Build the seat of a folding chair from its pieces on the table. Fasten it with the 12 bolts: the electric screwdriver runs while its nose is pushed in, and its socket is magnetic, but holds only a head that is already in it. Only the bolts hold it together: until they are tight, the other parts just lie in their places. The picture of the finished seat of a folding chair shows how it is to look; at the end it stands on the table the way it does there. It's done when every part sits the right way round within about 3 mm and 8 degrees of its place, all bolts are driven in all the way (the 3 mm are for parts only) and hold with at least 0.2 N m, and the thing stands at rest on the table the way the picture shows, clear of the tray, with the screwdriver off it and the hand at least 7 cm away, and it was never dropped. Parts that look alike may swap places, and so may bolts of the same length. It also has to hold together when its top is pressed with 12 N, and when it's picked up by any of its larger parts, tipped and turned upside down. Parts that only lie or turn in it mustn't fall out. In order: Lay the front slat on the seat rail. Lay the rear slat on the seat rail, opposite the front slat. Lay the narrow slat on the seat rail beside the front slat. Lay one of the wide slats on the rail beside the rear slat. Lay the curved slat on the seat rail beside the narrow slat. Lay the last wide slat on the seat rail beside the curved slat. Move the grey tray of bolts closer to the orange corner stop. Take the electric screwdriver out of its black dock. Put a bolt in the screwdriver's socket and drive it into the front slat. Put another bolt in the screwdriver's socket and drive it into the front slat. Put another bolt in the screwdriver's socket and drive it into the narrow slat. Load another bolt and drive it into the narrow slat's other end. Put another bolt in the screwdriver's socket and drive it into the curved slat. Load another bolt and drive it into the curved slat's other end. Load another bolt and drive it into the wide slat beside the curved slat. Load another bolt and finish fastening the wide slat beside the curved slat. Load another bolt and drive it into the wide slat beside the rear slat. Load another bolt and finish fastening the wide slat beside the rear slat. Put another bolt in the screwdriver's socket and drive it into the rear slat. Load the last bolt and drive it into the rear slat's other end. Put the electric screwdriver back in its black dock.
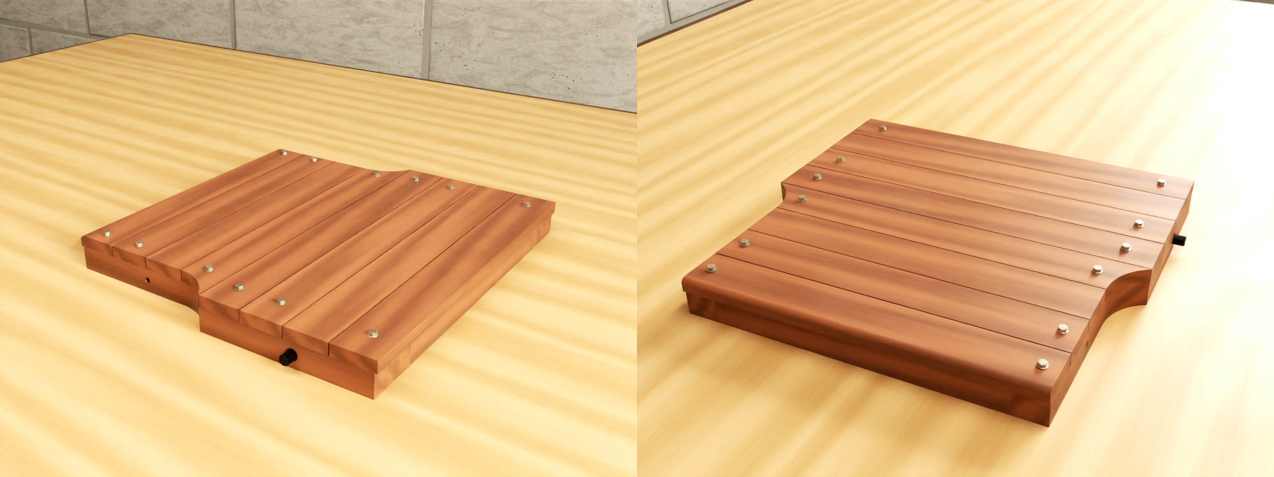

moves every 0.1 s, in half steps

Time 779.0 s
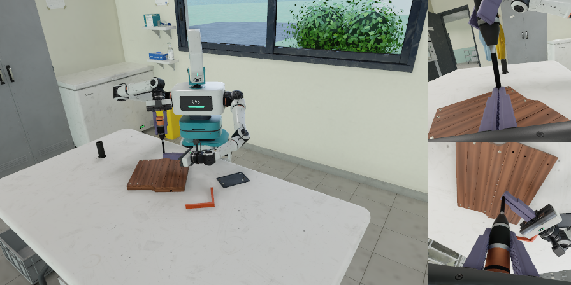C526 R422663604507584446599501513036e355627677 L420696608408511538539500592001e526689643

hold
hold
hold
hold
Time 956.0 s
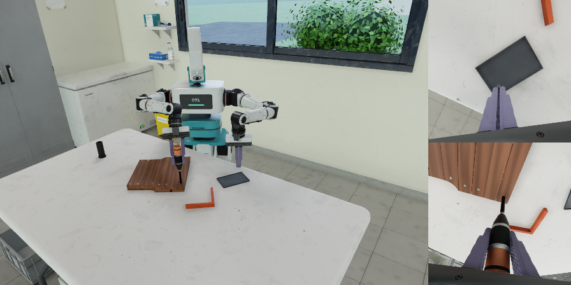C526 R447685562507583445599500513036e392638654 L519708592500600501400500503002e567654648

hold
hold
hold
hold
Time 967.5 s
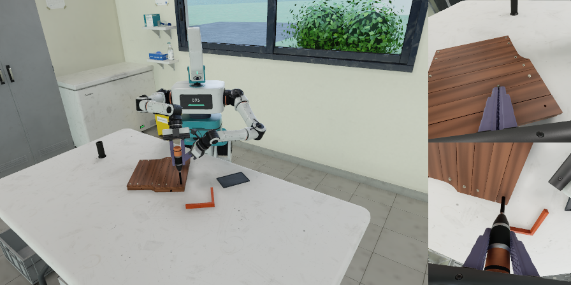C526 R447686562507583445599500513036e392639654 L436713613424564510513499599002e549683645

R500508500
R500504500
R500494500
R500482500
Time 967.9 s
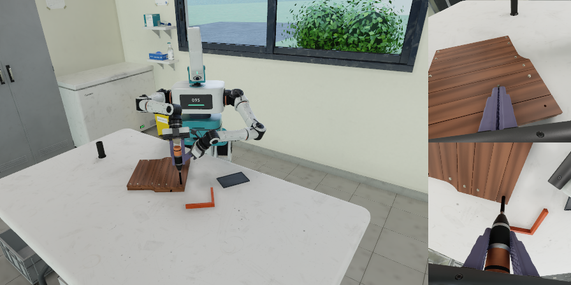C526 R447686562507583445599500513036e392638654 L436713613424564511513499599002e549683645

R500460504
R496438508
R487434521 L500498500
R474434537 L500486500
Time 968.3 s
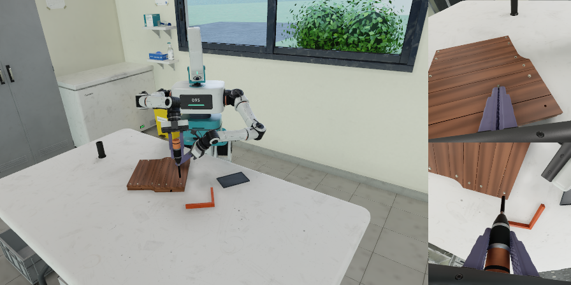C526 R446675564507583445599500513036e391633655 L436713612424564511513499599002e549682645

R461438558 L494470500502502504500
R452446576 L488456499503506510500
R450452583 L480454497505510520500
R449454585 L470456492508514530500
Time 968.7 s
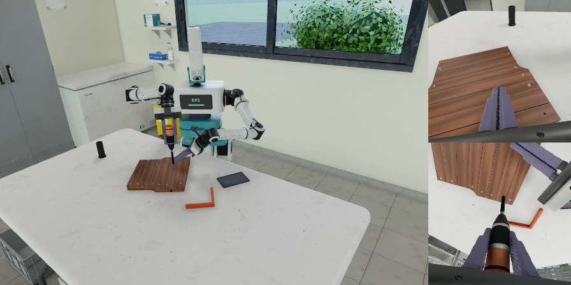C526 R436663579507583445599500513036e375627662 L433705612420558515517498598002e547682644

R449454585 L462464490512518541500
R447452585 L457472488512520545500
R452462580 L459478488512518545500
R460476568 L464480490510516541500
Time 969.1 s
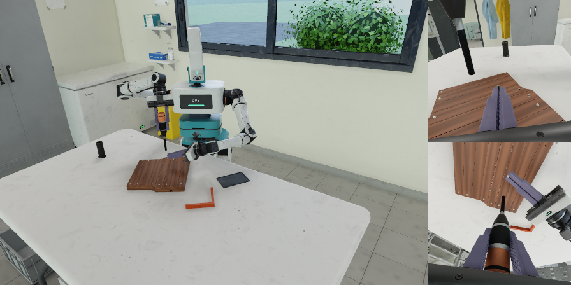C526 R425654597507583445599500513036e361623672 L425698609409528532532497595002e534689645

R474498547 L474486491508512530500
R487522525 L482492493505506518500
R495530510 L492496496501502510500
R500524504 L498498498
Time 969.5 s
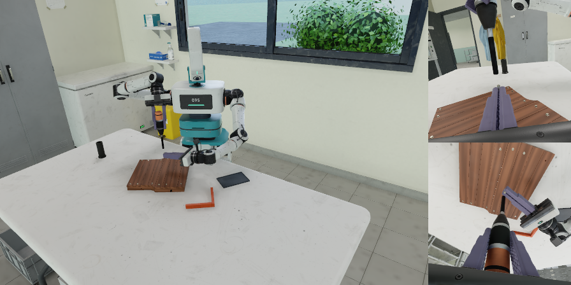C526 R421657604507583445599500513036e356625676 L421696608408511538538499592002e524690645

R502514502
hold
hold
hold
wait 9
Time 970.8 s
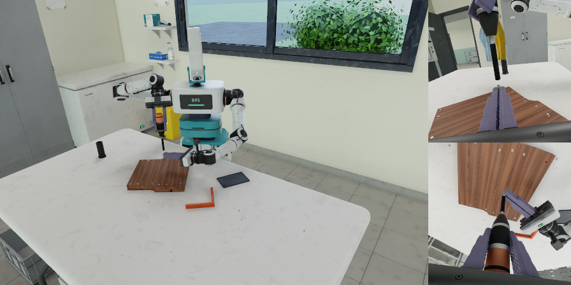C526 R422659604507583445599500513036e355626676 L421696608408511538538499592002e523690645

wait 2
R500502500
R500504500
R500510500
R502512500
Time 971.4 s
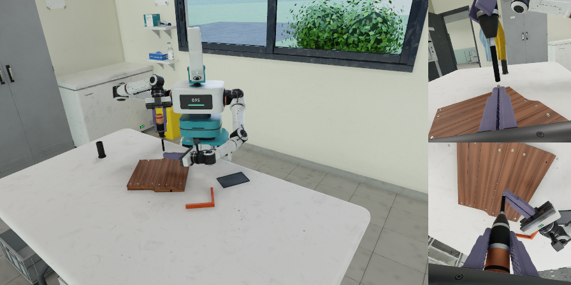C526 R422660604507583445599500513036e355627676 L421696608408511538538499592002e523690645

R502512500
R500510500
R500510500
R500512500
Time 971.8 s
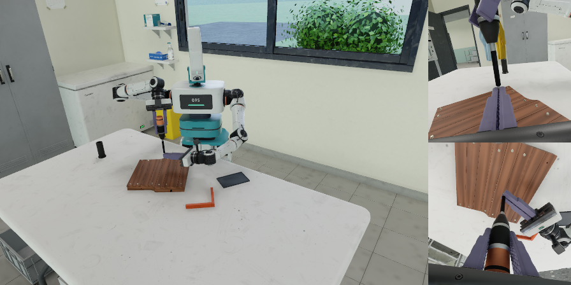C526 R422662603508583445599499513036e355628676 L421696608408511538538499592002e524690645

R500512500
R500512500
hold
hold
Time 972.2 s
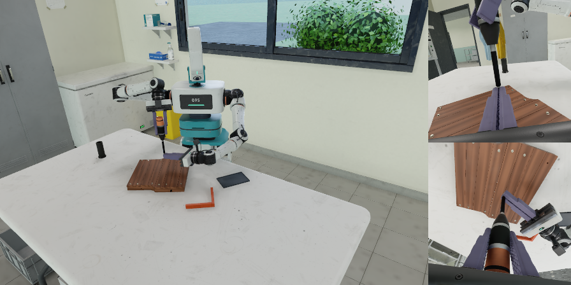C526 R422663603508583445599499513036e354628676 L421697608408512538538499592002e524690645

R500504500
R500500500
R500498502
R500498502
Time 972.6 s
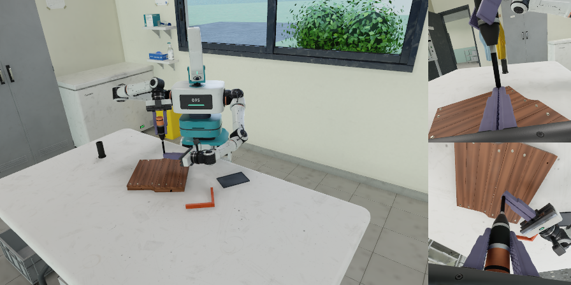C526 R422663603507583445599500513036e355628676 L421696608408511538538499592001e524690645

hold
hold
hold
hold
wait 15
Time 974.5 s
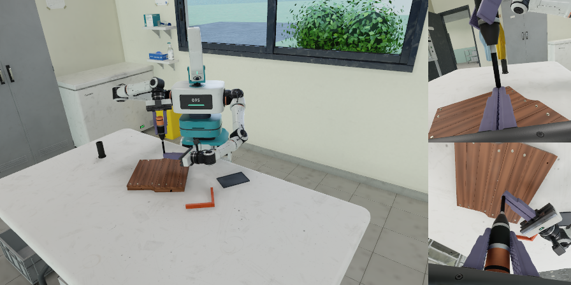C526 R422663604507583445599500513036e354628676 L421696608408511538538499592001e523690645

L500498500500502500514
L500498500500502500513
L500498500502500502500
hold
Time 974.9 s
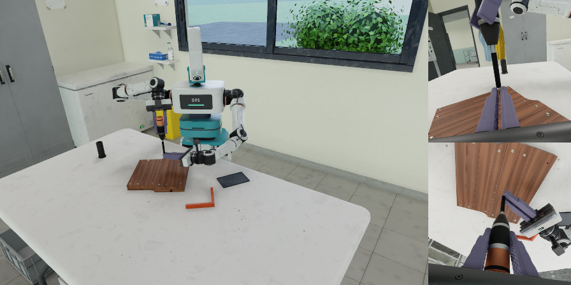C526 R422663604508584446599499513036e354628676 L421696608408511539539499592014e523690645

hold
L500500502500500500500
L502502500
L512502495
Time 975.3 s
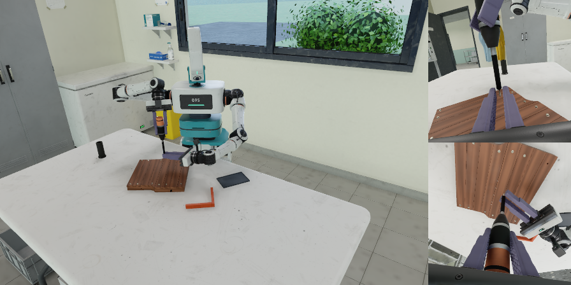C526 R422663604507584446599500513036e355628676 L421695608408511539539499592014e523690645

L523500489
L533498484498498496500
R504498502500498500500 L537498482497496490494
R511500511500496502500 L523504483495492480500
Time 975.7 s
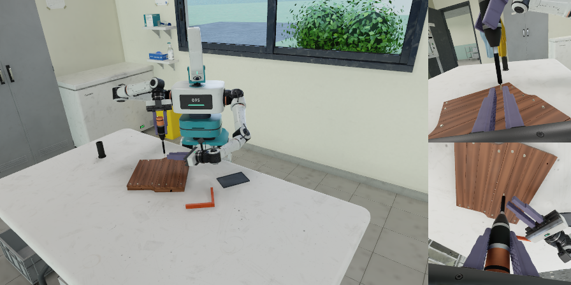C526 R422663604508584446599500514036e355628676 L428695604408516536536499593013e527688644

R525506523500494502500 L501510486492488468500
R542512540500488500500 L481514489488484459497
R559518555502484498500 L473516489486480455500
R575522564502480500500e515492489 L470516490486478455500
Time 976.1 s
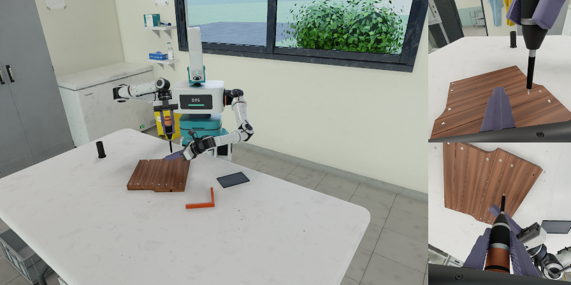C526 R433667613513584447597500523036e356628675 L423699602414547522524497597000e532681641

R581524566500478500500 L476512491488480459500
R575528564500480500500 L484508493492486470500
R563532555500484500500 L490506497495490480500
R544534538500488500500 L494504500
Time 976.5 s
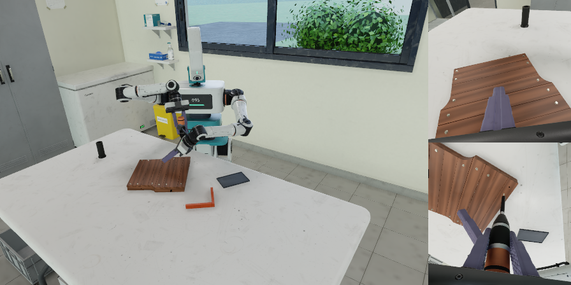C526 R448674626520583448593501536036e361627671 L420701601424564511514499599000e530672638

R525532523502492500500 L498500500
R509526511
R502516502
R500506500
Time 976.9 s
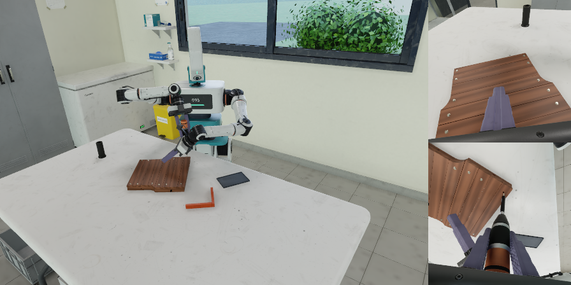C526 R450679628521584450592500538036e362629669 L420701600424564511513499599000e530672638

hold
hold
hold
hold
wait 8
